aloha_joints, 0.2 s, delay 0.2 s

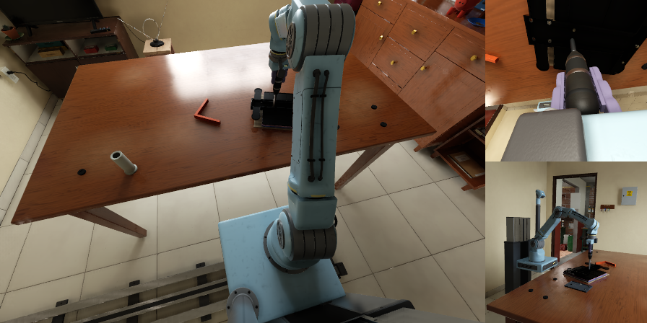R joints 11 37 -2 77 -21 79 -35, 634 -121 179, 0 0 -100, 0 -100 0, 32. Torso joints 410. Base. Camera 7 168 624, 52 -13 -84, -24 -97 0
[0.187, 0.643, -0.033, 1.336, -0.372, 1.373, -0.609, 0.45, 0.410, 0.000, 0.000, 0.000]

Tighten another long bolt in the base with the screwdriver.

[0.186, 0.651, -0.034, 1.337, -0.373, 1.372, -0.606, 0.00, 0.410, 0.000, 0.000, 0.000]
